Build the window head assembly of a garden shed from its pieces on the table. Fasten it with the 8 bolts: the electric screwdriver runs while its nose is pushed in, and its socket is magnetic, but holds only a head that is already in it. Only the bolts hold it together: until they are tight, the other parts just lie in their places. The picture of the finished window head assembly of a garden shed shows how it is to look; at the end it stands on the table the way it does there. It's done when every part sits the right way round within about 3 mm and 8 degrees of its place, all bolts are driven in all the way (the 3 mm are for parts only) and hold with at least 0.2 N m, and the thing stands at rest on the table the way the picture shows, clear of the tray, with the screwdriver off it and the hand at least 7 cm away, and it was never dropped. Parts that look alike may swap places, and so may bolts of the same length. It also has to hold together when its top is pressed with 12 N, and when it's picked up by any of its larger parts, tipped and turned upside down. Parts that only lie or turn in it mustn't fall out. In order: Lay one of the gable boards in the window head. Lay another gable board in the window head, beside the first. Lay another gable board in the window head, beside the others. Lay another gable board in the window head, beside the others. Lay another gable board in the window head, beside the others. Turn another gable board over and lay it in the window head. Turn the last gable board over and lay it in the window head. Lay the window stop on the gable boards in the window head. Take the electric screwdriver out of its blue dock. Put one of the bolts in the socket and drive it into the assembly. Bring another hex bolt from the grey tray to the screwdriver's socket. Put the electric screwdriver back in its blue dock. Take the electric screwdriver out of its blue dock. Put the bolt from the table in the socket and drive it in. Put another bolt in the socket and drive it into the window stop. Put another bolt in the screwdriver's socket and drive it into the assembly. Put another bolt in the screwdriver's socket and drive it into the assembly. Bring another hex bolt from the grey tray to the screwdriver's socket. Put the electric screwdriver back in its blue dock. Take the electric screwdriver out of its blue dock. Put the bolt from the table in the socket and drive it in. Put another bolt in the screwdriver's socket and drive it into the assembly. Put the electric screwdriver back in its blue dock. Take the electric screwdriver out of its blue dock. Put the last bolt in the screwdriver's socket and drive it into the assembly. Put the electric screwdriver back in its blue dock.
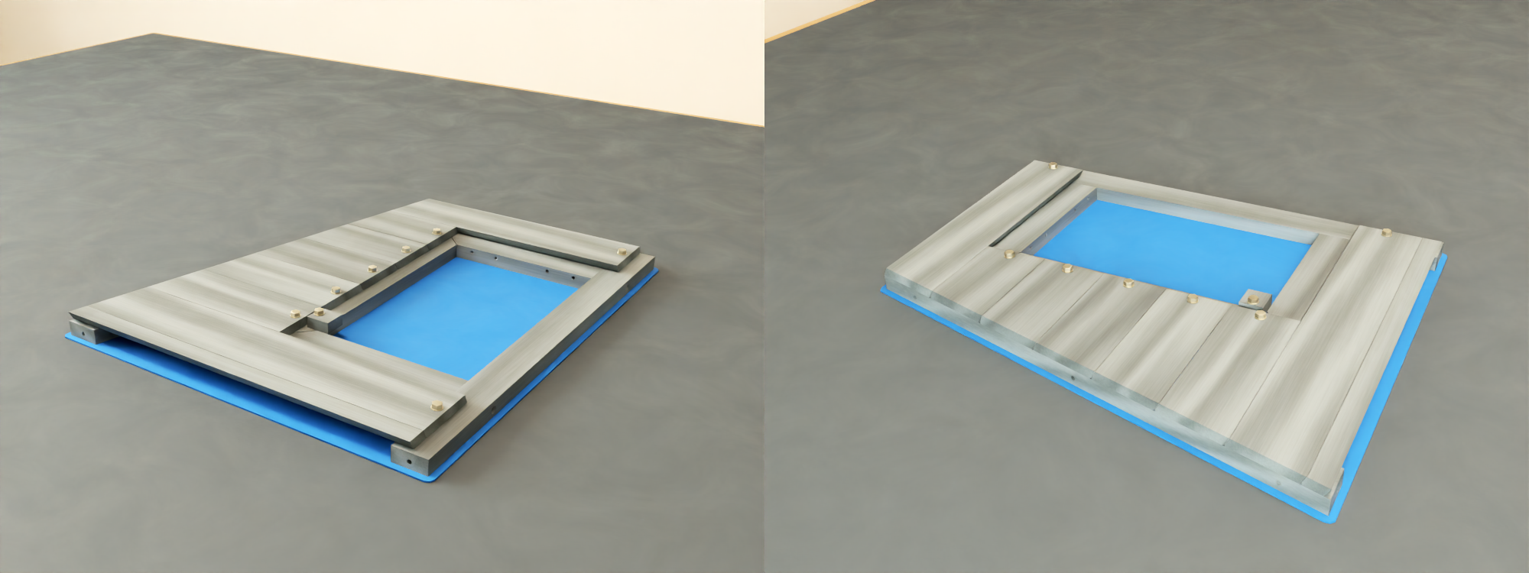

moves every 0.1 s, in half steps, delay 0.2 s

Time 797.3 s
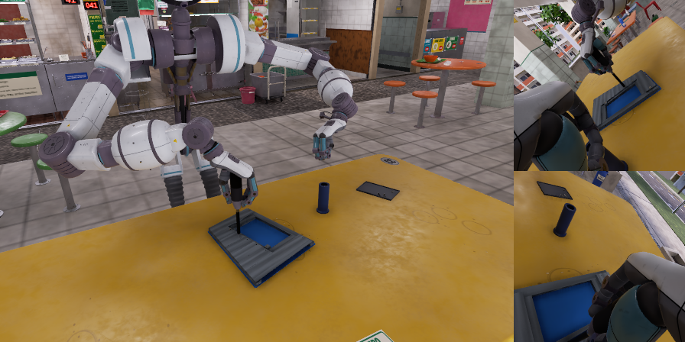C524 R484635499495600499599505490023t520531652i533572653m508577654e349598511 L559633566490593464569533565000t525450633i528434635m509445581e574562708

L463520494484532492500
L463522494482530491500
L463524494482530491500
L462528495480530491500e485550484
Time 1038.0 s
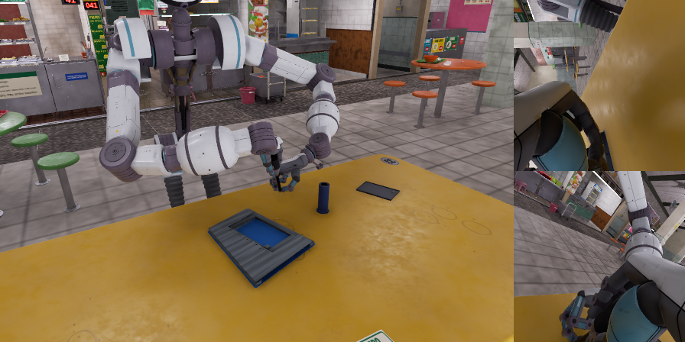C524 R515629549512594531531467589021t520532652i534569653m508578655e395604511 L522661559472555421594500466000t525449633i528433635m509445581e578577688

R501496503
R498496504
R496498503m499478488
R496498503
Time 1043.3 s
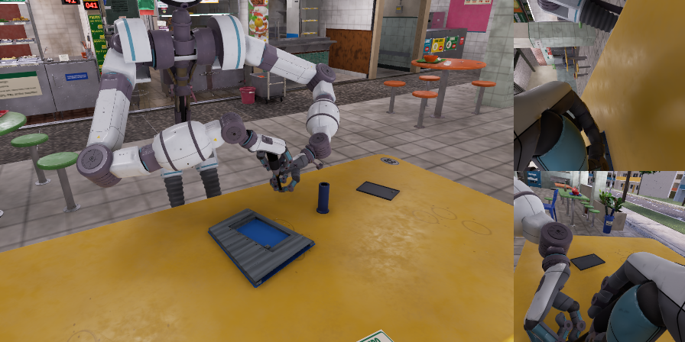C524 R517629549513591538599487496022t521532652i534570653m510578654e373610514 L522661559472555421594500466000t526449633i528433635m509445581e578577688

hold
hold
hold
hold
R498496499
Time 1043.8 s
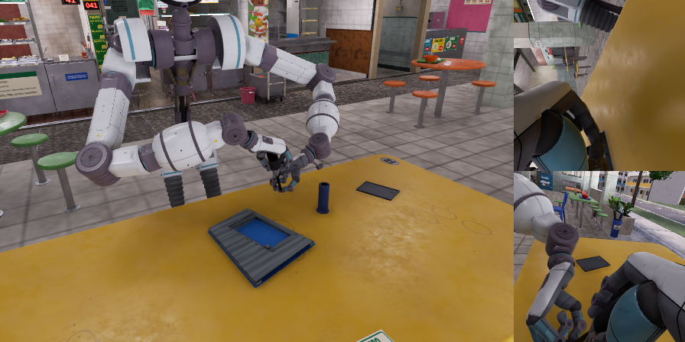C524 R517629549513592538599486499022t522532652i534569653m510578654e373609514 L522661559472555421594500466000t526449633i528433635m509445581e578577688

R499490497i499495499
R497484496
R498480495m497476487
R497478492
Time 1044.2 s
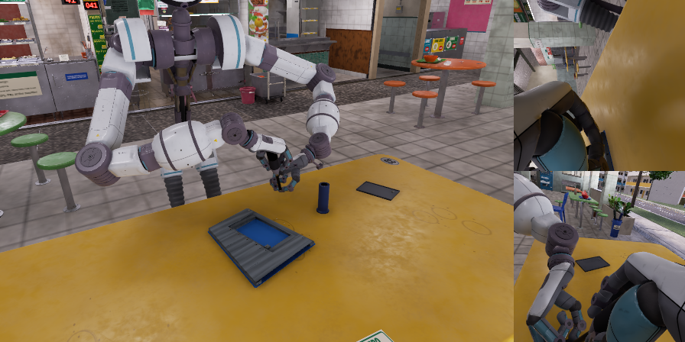C524 R516628549513592538599486499022t522532652i534569654m510578654e373608513 L522660558472555421594500466000t525449633i528433635m509445581e578577688

R496480494
R497486496
R499492497
R499494497
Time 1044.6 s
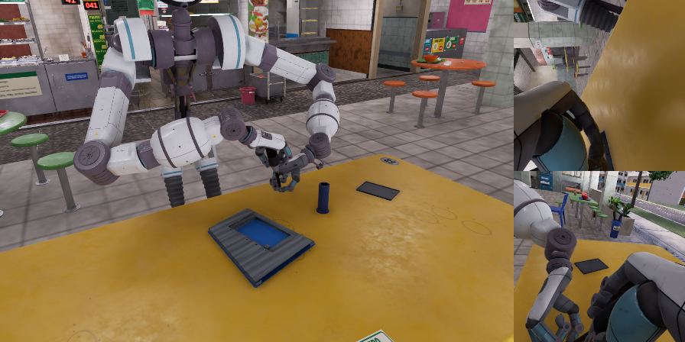C524 R516624548513592538599486499021t522532652i534569654m510578654e373606512 L522661558472555421594500466000t525449633i528433635m509445581e578577688

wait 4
Ri499496498
Rt502530490
R500498500500498500500
R500496500499494497500 Lt499497499
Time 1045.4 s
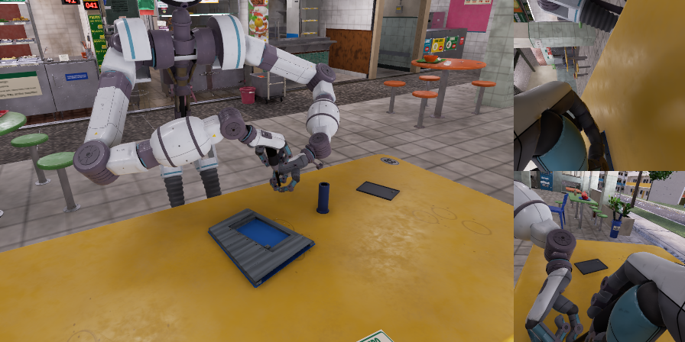C524 R516624547513592538599486499022t522532652i535569654m510578654e373606512 L522661559472555421594500466000t525449633i528433635m509445581e578577688

R498494499497488496500
R496494498496480494500
R496492498495474491500
R496492498494470488500
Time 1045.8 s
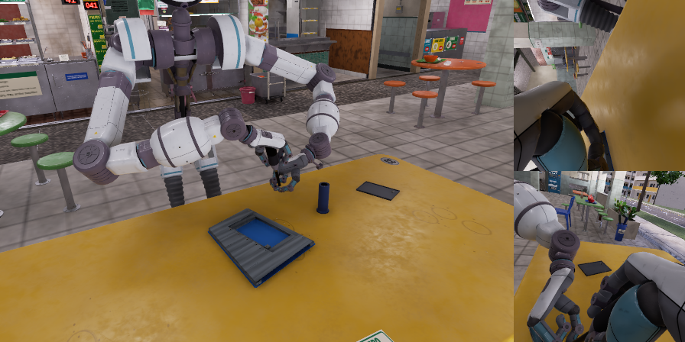C524 R515623547512592538598482511022t522532652i535569653m510578654e373605511 L522661559472555421594500466000t524449633i528433635m509445581e578577688

R496492498493468488500
R496494498493468488500
R497492496494466488500
R496492498494466488500
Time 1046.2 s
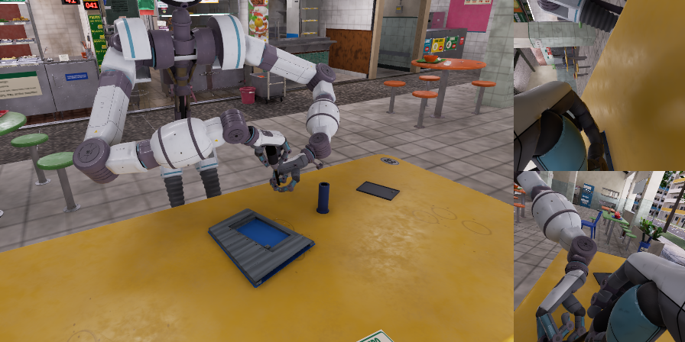C524 R514622547513593536590474535022t522532652i535569653m510578654e375604510 L522661559472555421594500466000t524449633i528433635m509445581e578577688

R496492498494468488500
R496494498494468490500
R496492498492466489500e524490491
R496492498493466488500
